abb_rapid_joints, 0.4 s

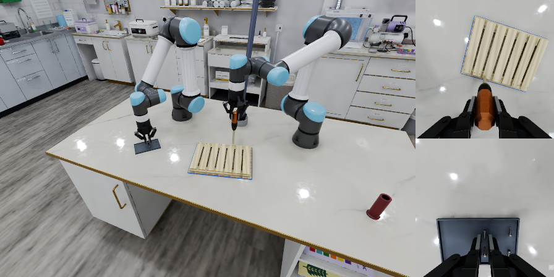R joints -26 1 141 142 90 -69, 432 -451 37, 0 0 -100, -69 72 0, 10. L joints 42 -7 114 108 91 -108, 285 37 229, 1 0 -100, 50 -87 0, 29. Camera 1223 292 805, -73 -32 -60, -39 92 -3
T_ROB_R: MoveAbsJ [-25.6,1.1,141.1,141.9,90.2,-69.2], vmax, fine, tool0;
T_ROB_R: g_MoveTo 10.0;
T_ROB_L: MoveAbsJ [42.5,-6.9,114.2,107.8,90.9,-107.7], vmax, fine, tool0;
T_ROB_L: g_MoveTo 28.8;

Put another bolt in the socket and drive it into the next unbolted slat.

T_ROB_R: MoveAbsJ [-25.5,2.8,141.6,143.9,90.2,-69.6], vmax, fine, tool0;
T_ROB_L: MoveAbsJ [42.5,-6.8,114.3,108.0,90.9,-107.6], vmax, fine, tool0;
T_ROB_L: g_MoveTo 10.0;
